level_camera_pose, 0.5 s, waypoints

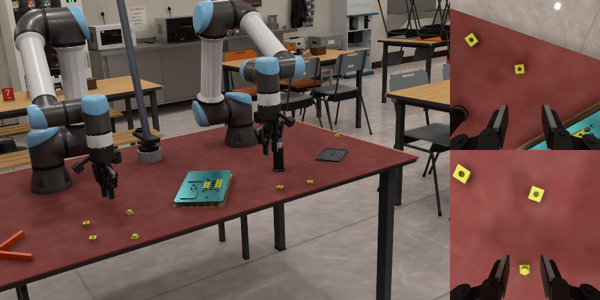R -401 570 1469, 0 100 0, -62 0 78, 36. L 121 515 1644, 0 100 0, -66 0 -75, 39. Camera 1427, -2 30 95, 100 6 0
R400642617500600500438500578036 L530629661500600500434500425039

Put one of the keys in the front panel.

R382650609500600500466500594036 L536650659501600499442500418036
